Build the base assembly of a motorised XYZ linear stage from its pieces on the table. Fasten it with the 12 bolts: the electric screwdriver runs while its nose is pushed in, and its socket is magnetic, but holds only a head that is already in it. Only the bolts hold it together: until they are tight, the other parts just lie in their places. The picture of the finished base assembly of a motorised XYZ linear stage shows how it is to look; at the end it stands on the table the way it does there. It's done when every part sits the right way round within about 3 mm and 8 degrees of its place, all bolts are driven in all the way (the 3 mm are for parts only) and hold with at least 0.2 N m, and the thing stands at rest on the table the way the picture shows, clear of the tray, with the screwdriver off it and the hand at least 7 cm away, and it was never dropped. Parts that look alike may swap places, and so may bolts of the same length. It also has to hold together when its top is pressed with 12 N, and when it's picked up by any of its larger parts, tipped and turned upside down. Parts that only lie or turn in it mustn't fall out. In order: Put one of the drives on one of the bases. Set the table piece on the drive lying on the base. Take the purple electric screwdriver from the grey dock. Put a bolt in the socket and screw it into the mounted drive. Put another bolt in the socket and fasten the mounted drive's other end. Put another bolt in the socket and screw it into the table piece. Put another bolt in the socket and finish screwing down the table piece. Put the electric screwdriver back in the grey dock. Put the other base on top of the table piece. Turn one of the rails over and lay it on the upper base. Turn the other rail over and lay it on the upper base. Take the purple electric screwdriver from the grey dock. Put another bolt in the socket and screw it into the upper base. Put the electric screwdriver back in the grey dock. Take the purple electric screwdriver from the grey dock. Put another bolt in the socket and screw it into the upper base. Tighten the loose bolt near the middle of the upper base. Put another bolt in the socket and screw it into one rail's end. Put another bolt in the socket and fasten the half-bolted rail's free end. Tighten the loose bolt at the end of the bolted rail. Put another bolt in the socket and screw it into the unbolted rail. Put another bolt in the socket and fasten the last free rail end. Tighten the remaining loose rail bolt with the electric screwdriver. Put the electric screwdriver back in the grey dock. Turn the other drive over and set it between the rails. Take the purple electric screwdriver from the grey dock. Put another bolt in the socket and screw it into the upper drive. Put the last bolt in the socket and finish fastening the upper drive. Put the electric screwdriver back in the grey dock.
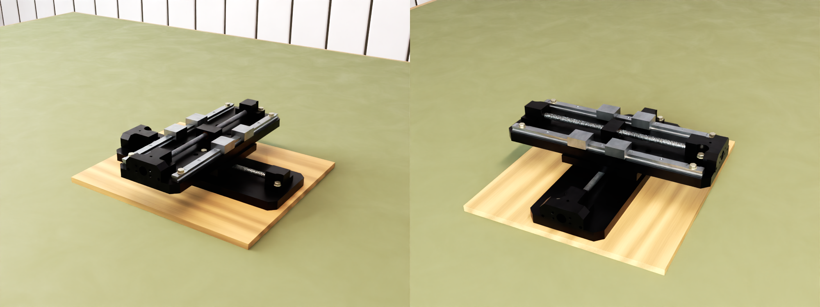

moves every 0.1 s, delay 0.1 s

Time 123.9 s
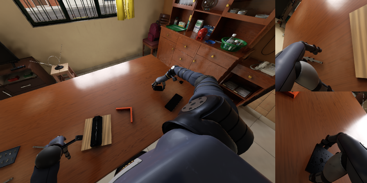C550 R549660393499599485401500511070t516505625i524590626m506590625r490543556l478541551e585582330 L395653273486598485567498425096t515512623i523396625m507394626r490460566l479461560e422627185 E462550

E620500
E631500
E625500
E603500
E569500
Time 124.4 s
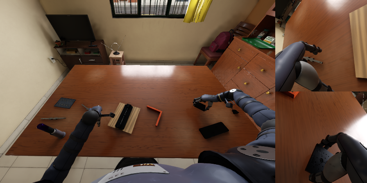C550 R631660337490599488423500564070t516505625i524590626m506590625r490543556l478541551e626582265 L436653324480598495514498401096t515512623i523396625m507394626r490460566l479461560e410627235 E496550

hold
hold
hold
hold
hold
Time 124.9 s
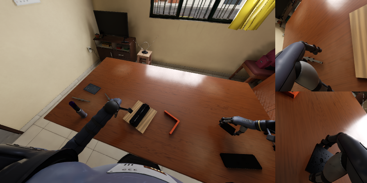C550 R653660303488599491441500581070t516505625i524590626m506590625r490543556l478541551e631582234 L460653336479598500490498401096t515512623i523396625m507394626r490460566l479461560e413627256 E509550

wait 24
R496498501500501500500 L497497500501501499500
R480493505500505499500 L488486500505503497500
R463487508501509498500 L477476500509506495500
R453484509501510498500 L466478500513510493500
R450485509501511499500 L458486501517513490500
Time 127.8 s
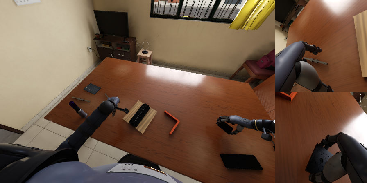C550 R645658304489599492446501584070t516505625i524590626m506590625r490543556l478541551e632577227 L455648336483598508486505401096t515512623i523396625m507394626r490460566l479461560e406624252 E509550

R450486509502511499500 L455494503518514488500
R452487509502511499500 L457500504517514487500
R453489509501511499500 L461505504515512487500
R453490510500511499500 L467507504513510488500
R454492509500511499500 L476506503509507492500
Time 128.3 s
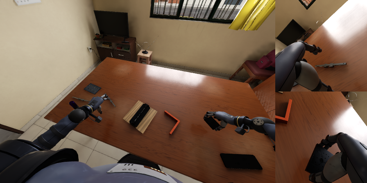C550 R619651310491599496464500593070t516505625i524590626m506590625r490543556l478541551e636565221 L435645339509592538468538413096t515512623i523396625m507393626r490460566l479461560e379601233 E509550

R455494509501510499500 L484504502506505495500
R453496508501510499500 L492502501504503497500
R451498508501511499500 L497501500
R451497510501512498500
R451497512501512498500
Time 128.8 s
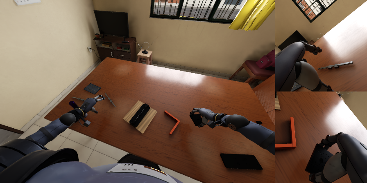C550 R594649314492600499483500598070t516505625i524590626m506590625r490543556l478541551e635572223 L427646340521586546465550421096t515512623i523396625m507393626r490460566l479461560e373593232 E509550

R452497513500512498500e481548521
R453498513500512498500
R452499512500512498500
R451501510500512498500
R451502510500511498500
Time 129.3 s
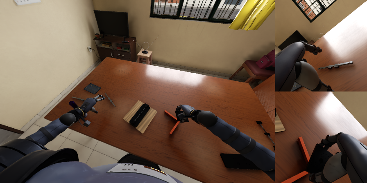C550 R571647320495600501503499600070t516505625i524590626m506590625r490543556l478541551e623597234 L427646340521586546465550421096t515512623i523396625m507393626r490460566l479461560e373593232 E509550

R451502510500511498500e455537533
R451501510500511498500
R451501509499511498500
R451502508499511498500
R451502508499511498500
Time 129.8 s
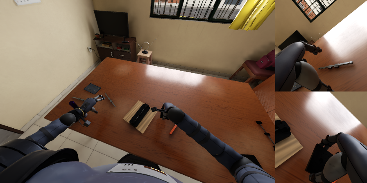C550 R542648326499600501527499596070t516505625i524590626m506590625r490543556l478541551e598617251 L427647340521586546465550421096t515512623i523396625m507393626r490460566l479461560e374593232 E509550

R452504509500511498500e446512527
R451506509500511498500m499488499
R451507510499511498500
R451508511499511498500
R454510510499510499500e449495518
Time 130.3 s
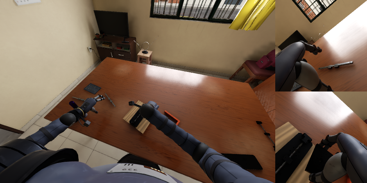C550 R516651330502600500546499589070t516505625i524590626m506590625r490543556l478541551e568624264 L427646340521586546465550421096t515512623i523396625m507393626r490460566l479461560e374593232 E509550

R459512508500509499500e460490519
R472513505500506499500i498487500e477489518
R488514502500503500500e495491513
R498511500e504495508
R501507499e505497505
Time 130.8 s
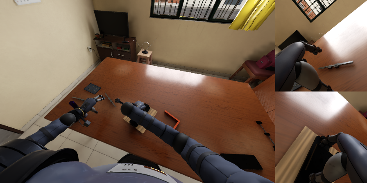C550 R498658334504600499558499581070t516505625i523590626m506590625r490543556l478541551e551620272 L427647340521586546465550421096t515512623i523396625m507393626r490460566l479461560e374593231 E509550

R500503499t501526498
hold
hold
Rt500526498
hold
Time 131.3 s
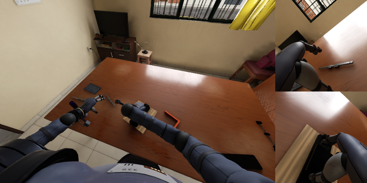C550 R498660334504600499558499582070t516505625i523590626m505590625r490543556l478541551e552619274 L427647340521586546465550421096t515512623i523396625m507393626r490460566l479461560e374593232 E509550

Ri500487500
hold
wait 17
R501500500
R502503502499500499500e501496505
R502505503499501498500e501494508
